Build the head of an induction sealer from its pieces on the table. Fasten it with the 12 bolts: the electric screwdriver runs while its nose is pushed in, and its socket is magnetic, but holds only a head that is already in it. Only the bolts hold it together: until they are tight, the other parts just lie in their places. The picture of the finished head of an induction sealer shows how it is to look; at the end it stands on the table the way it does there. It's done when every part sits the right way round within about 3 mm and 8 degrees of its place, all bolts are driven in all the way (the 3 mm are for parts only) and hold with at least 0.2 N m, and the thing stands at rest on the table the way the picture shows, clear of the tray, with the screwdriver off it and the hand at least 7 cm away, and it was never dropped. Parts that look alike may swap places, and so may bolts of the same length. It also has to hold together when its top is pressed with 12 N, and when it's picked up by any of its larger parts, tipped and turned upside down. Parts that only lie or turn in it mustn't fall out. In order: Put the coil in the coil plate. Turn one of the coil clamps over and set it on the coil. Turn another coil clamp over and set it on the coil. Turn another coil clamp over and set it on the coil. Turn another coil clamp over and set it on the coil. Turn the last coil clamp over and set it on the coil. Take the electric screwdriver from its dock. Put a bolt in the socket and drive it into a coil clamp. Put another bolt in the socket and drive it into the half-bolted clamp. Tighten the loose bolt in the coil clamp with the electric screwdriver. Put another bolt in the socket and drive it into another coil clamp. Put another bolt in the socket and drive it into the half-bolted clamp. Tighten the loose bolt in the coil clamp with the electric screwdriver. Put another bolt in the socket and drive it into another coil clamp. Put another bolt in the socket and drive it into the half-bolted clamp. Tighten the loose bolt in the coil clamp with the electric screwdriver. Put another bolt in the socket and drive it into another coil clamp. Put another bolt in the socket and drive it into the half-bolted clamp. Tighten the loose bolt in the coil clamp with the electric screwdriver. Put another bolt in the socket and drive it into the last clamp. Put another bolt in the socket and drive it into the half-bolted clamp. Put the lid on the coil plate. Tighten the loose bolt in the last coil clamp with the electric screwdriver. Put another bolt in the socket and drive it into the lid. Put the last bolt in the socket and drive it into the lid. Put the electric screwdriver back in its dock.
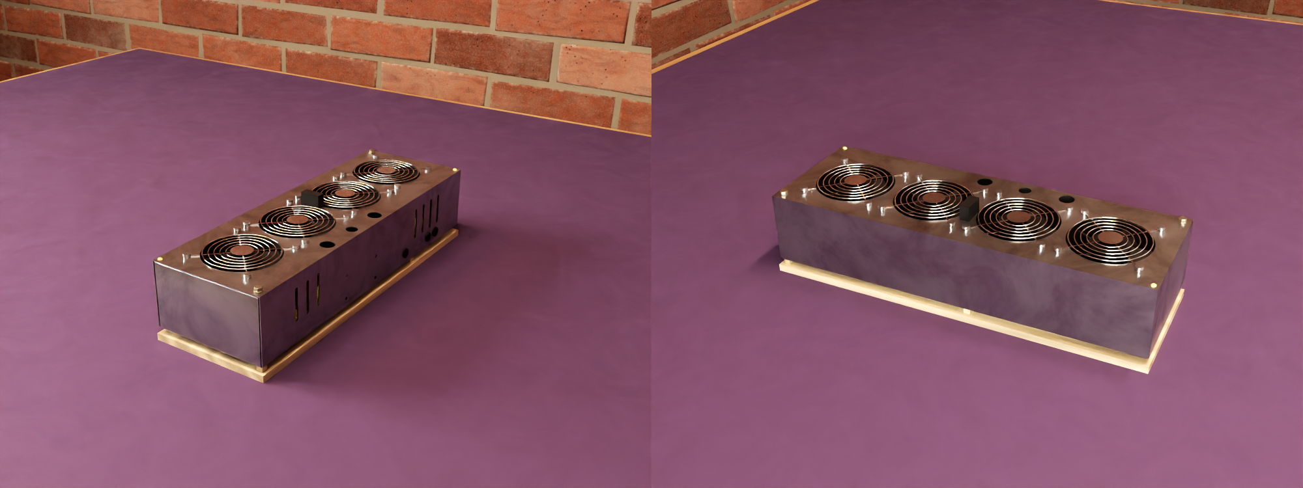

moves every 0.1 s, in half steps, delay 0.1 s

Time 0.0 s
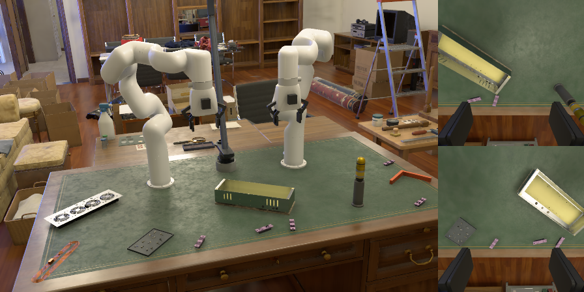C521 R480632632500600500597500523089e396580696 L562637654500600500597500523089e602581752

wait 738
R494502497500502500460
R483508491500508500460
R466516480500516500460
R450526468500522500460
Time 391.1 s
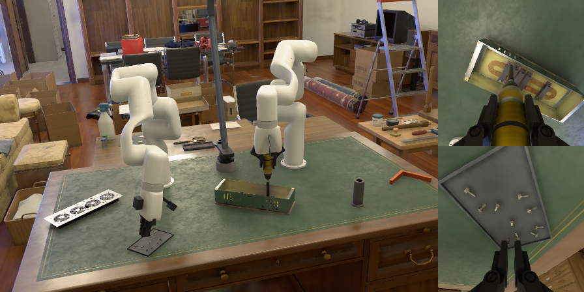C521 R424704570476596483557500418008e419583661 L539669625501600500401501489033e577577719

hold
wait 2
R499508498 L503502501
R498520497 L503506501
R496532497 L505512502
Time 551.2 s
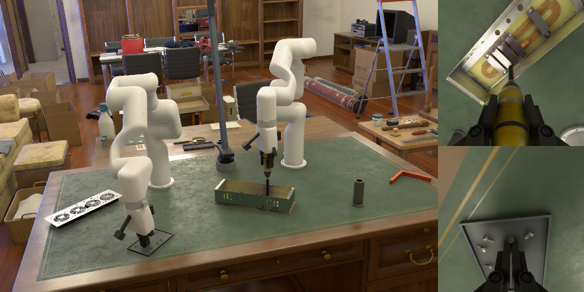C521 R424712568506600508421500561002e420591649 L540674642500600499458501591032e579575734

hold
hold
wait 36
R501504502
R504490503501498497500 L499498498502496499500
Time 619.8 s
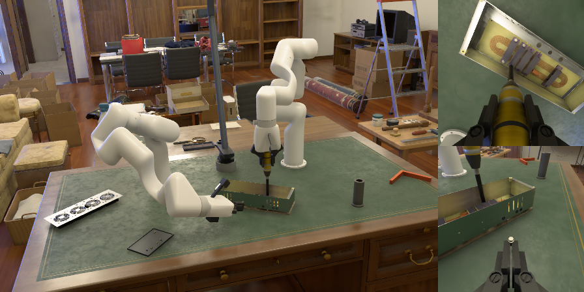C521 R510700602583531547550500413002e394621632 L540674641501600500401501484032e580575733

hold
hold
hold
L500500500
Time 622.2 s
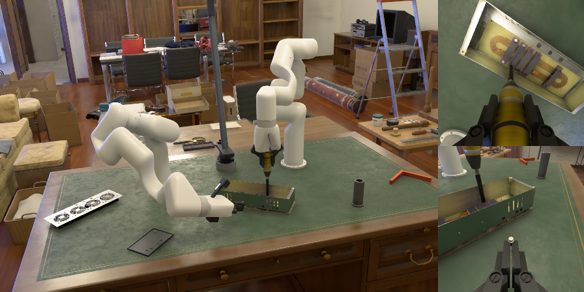C521 R510700602583531547550500413002e394621632 L540674641501600500401501484032e580575733

L501510502
L501510502
L501508502
L502512503
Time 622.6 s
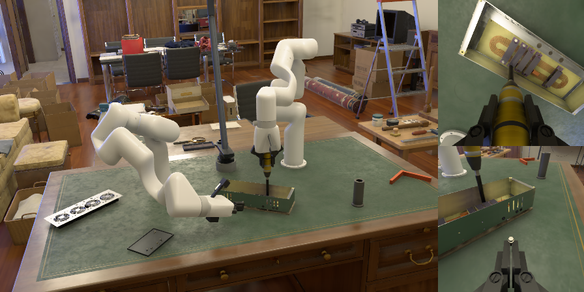C521 R510700602583531547550500413002e394621632 L540675641501600500401501484032e580575732

hold
hold
L500510504
hold
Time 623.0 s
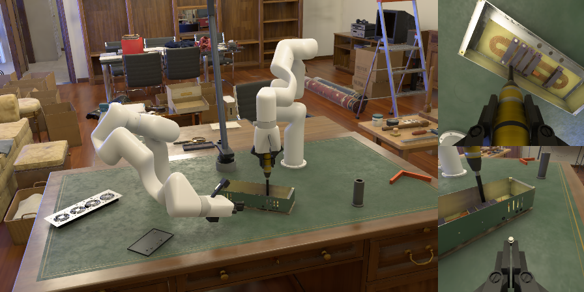C521 R510700602583531547550500413002e394621632 L540675641501600500401501484032e580575732

L500512504
hold
L502510503
L502510503
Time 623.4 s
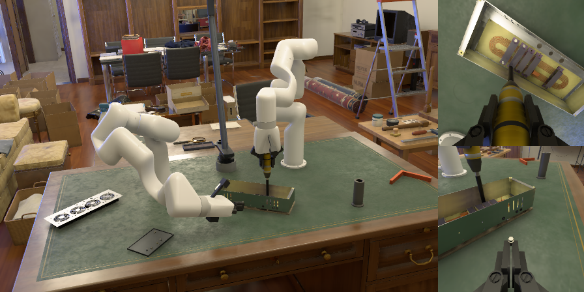C521 R510700602583531547550500413002e394621632 L540675641501600499401501484032e580575732

hold
L502512503
hold
hold
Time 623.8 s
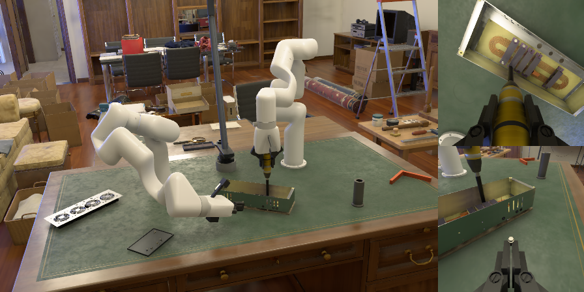C521 R510700602583531547550500413002e394621632 L540676641501600499401500484032e580575732

hold
hold
hold
hold
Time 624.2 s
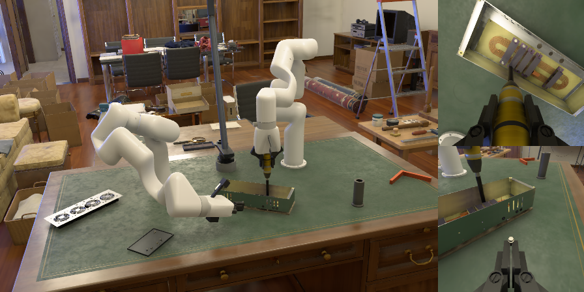C521 R510700602583531547550500413002e394621632 L540676641501600500401501484032e580575732

hold
hold
hold
hold
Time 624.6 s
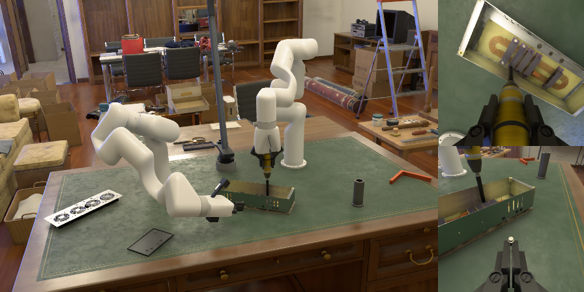C521 R510700602583531547550500413002e394621632 L540676641501600500401501484032e580575732

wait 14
L502508503
L502504503
L501500502
L500498500502496499500
L500498500502492499500
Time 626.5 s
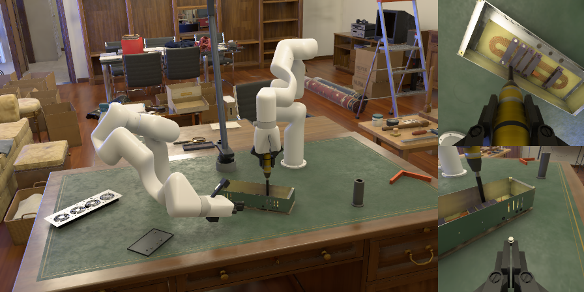C521 R510700602583531547550500413002e394621632 L540675641501600500401501484032e580575732

L502496499502492499500
L501494497
L501490497502496499500
L499488498500498500500
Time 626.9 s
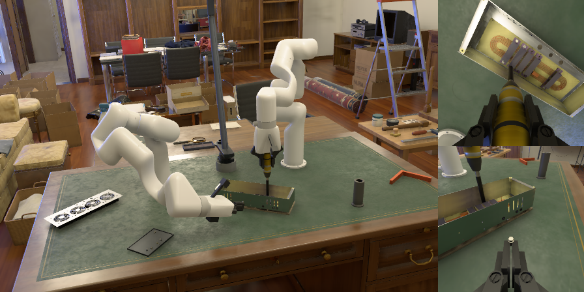C521 R510700602583531547550500413002e394621632 L540675641501600500402501480032e580575732

L499490498
hold
hold
hold
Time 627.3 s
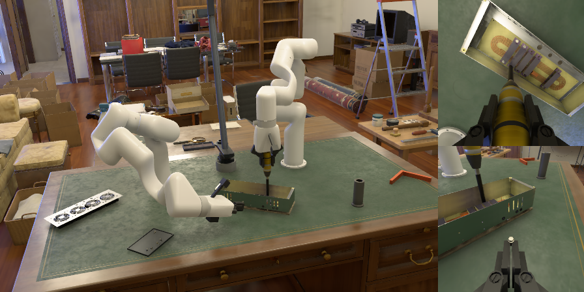C521 R510700602583531547550500413002e394621632 L540674641501600500402501479032e580575732

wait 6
L500490500
L498474501
L500450500
L500430500
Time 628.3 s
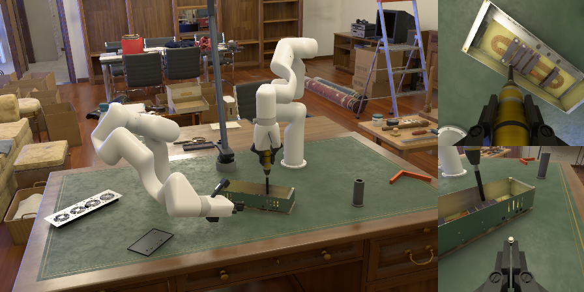C521 R510700602583531547550500413002e394621632 L539669641501600500402501479032e581575734

L494418490
L482420471500502500500
L465436451500504500500
L449458430500506500500
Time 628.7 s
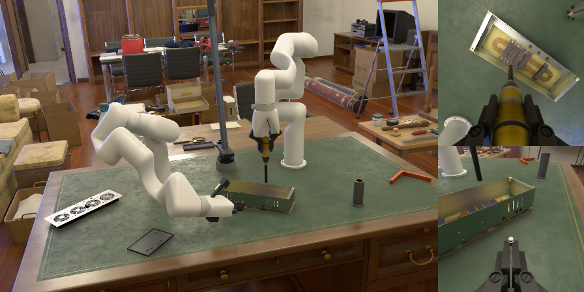C521 R510700602583531547550500413002e394621632 L536654636500600499402500480032e580575732

L438480418502506499500
L434488411500506500500
L437494412498506501500
L439496413498506501500
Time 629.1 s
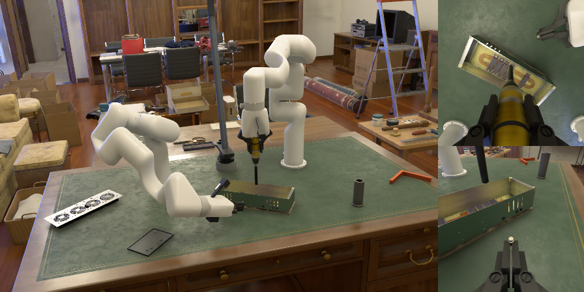C521 R510700602582531548550500413002e394621632 L524651619501600500401501484032e574579713

L443500420499506503500
L451504433498506501500e462538432
L465508451498504501500
L477514472
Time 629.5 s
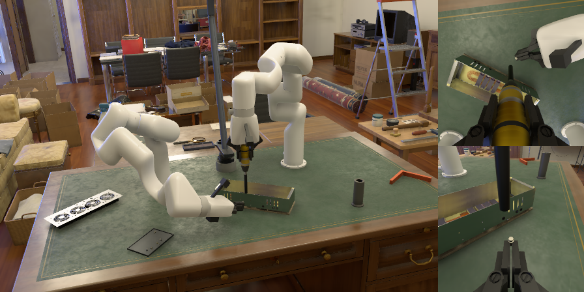C521 R510700602582531548550500413002e394621632 L514652605500600500401500488032e566586698

L491512484498502501500
hold
L499498498498500501500
hold
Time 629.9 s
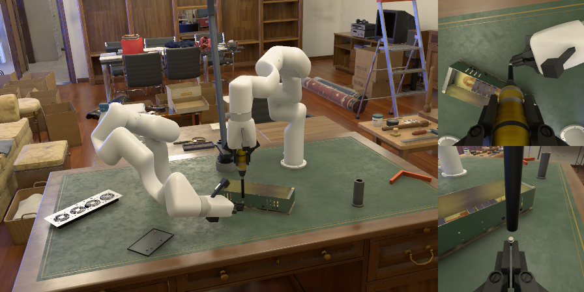C521 R510700602583531547550500413002e394621632 L513654603500600499401500489032e566587696

hold
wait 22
L498500501
L498508501
L497518504
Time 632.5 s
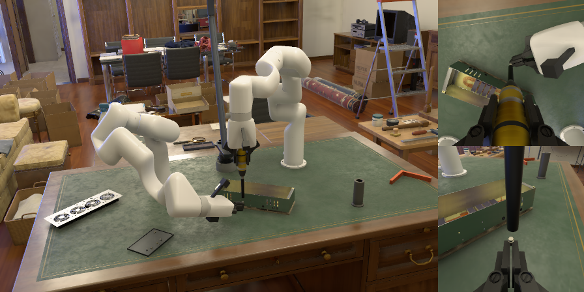C521 R510700602583531547550500413002e394621632 L513654603500600499401500489032e566587696

L499520503
L498514501
L500506500
L500506500
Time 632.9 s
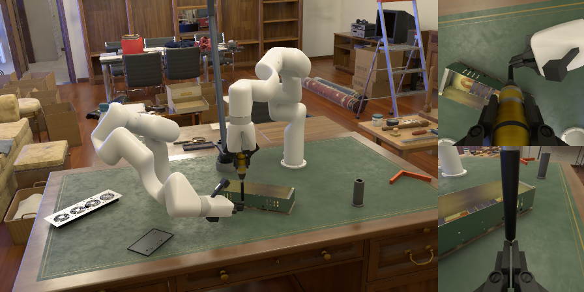C521 R510700602583531547550500413002e394621632 L512658603500600499401500489032e566587696

L502502499
L502502499
R500498500
hold
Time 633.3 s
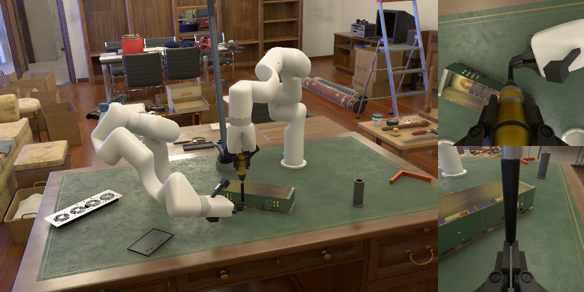C521 R510700602582531547550500413002e394621632 L513659603500600499401499489032e566587696

hold
hold
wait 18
L498500501500510500500
L498500501500530500500
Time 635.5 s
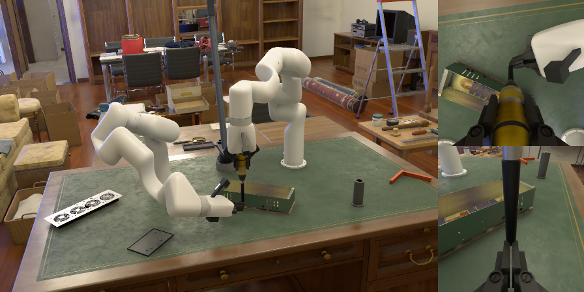C521 R510700602582531547550500413002e394621632 L513659603500600499400500491032e566587696

L498500501500548500500
L500500500501558502500
L500502500501564502500
L498502501500570500500
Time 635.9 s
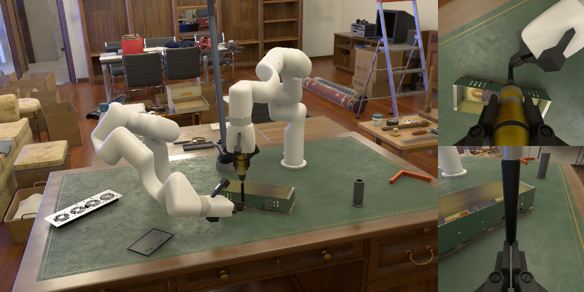C521 R510700602582531547550500413002e394621632 L513659603499600500404499529032e567587695

L497500502500548500500
L498500501500506500500
L500500500501498502500
L500500500501530502500
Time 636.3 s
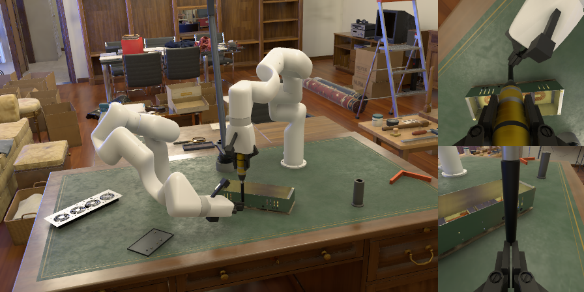C521 R510700602582531548550500413002e394621632 L512659603500600499411500545032e567587695

L500500500501562502500
L498500501501574502500
L498500501500576500500
L498500501501578502500
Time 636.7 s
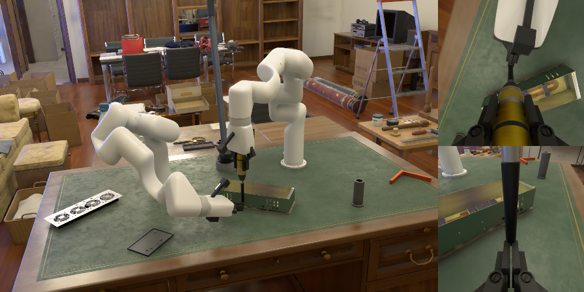C521 R510700602582531548550500413002e394621632 L512659603500600500443500582032e568588694

L500500500501556502500
L500500500501514502500
L498500501500488500500
L498498501
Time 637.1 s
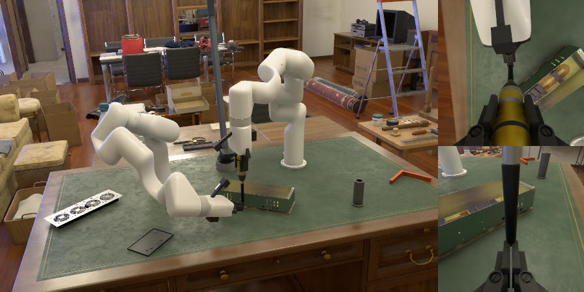C521 R510700602582531548550500413002e394621632 L512659603499600500459500591032e569588694

L499496498500498500500
hold
hold
L500498500501500502500
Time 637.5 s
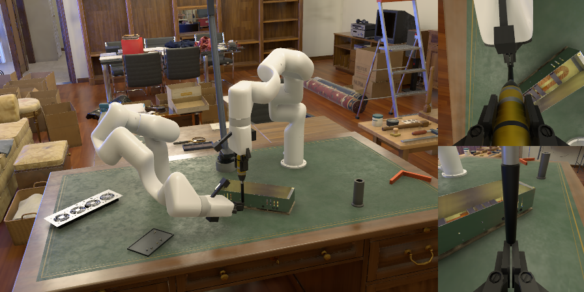C521 R510700602583531547550500413002e394621632 L512659603500600500458500591032e568588694

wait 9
L500496500
hold
hold
hold
hold
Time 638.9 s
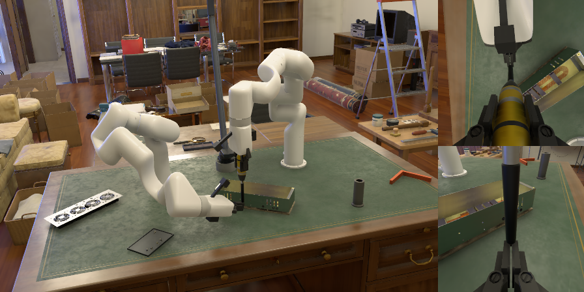C521 R510700602583531548550500413002e394621632 L512659603499600500458499591032e568588694

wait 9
L500498500
hold
R500502500500500500514
R500502500500500500510
hold
L501500502
L501500502
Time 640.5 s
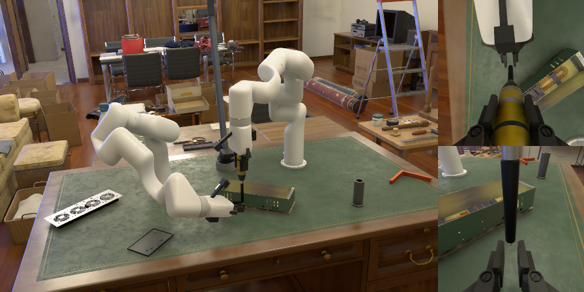C521 R509700602583530548550500413016e394621632 L512659603499600500458499591032e569588694

hold
hold
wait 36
R493500495 L500490500
R480502488 L501478502
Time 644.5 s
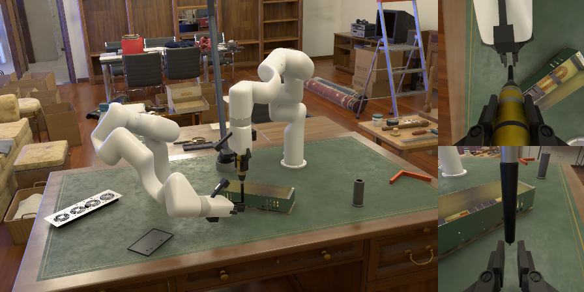C521 R509700602582530548550500413016e394621632 L512659603499600501458499591032e569588694

R463502479 L506474510
R457500476 L514480524
R460498479498500501500 L526492545
R468496488496500505493 L537496562
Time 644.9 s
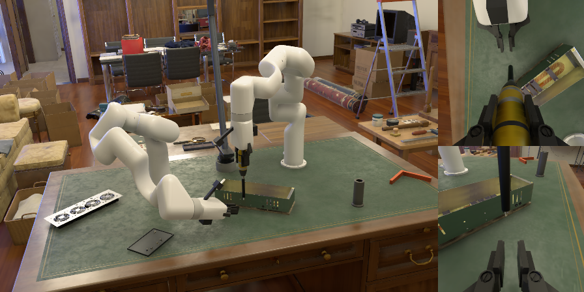C521 R502700597583531547550500413016e392621633 L515655608499600500458499591032e571584699

R461496492485498511500 L545494576
R445500492474494519500 L551496586
R422504489463492528500 L553500590
R404504485455488534500 L556506590
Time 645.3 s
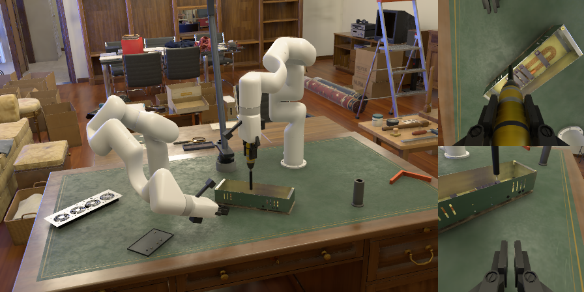C521 R491700595577548543553492415008e391611639 L524655625498600500458499591032e576577718

R393504482451486539500 L553518585
R393504485452484541500 L546532577
R394504486455482542500 L533546559
R390502484457480545500 L524552539
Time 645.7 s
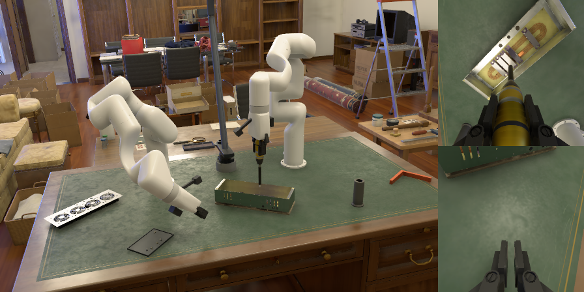C521 R469701592555578528565480426008e395594654 L534661641499600500458499591032e578575735

R390500484458478547500 L511546519
R390498484459478546500 L502534508
R389502487462478547500 L497516499
R391504486465476547500 L500508500
